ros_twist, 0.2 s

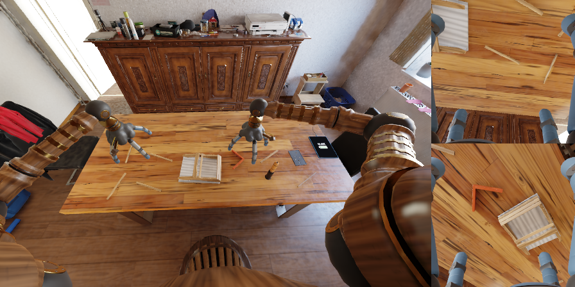R 618 -278 370, 0 0 -100, 0 100 0, 195, tips 0 -110 179, 109 0 179, 0 109 179, -109 0 179. L 673 362 417, 13 -4 -99, -70 70 -12, 195, tips 0 110 179, 110 0 179, 0 -110 179, -110 0 179. Base. Camera 113 -10 1087, 61 -9 -79, -14 -99 0

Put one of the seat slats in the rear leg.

right_twist: {linear: {x: 0.000, y: 0.002, z: 0.001}, angular: {x: 0.00, y: 0.00, z: 0.00}}
right_gripper: {position: 0.195}
right_thumb: {thumb_x: 0.000, thumb_y: 0.000, thumb_z: 0.000}
right_index: {index_x: 0.000, index_y: 0.000, index_z: 0.000}
right_middle: {middle_x: 0.000, middle_y: 0.000, middle_z: 0.000}
right_ring: {ring_x: 0.000, ring_y: 0.000, ring_z: 0.000}
left_twist: {linear: {x: -0.081, y: 0.081, z: -0.018}, angular: {x: 0.08, y: 0.16, z: -0.04}}
left_gripper: {position: 0.195}
left_thumb: {thumb_x: 0.000, thumb_y: 0.000, thumb_z: 0.000}
left_index: {index_x: 0.000, index_y: 0.000, index_z: 0.000}
left_middle: {middle_x: 0.000, middle_y: 0.000, middle_z: 0.000}
left_ring: {ring_x: 0.000, ring_y: 0.000, ring_z: 0.000}
cmd_vel: {linear: {x: 0.000, y: 0.000}, angular: {z: 0.00}}
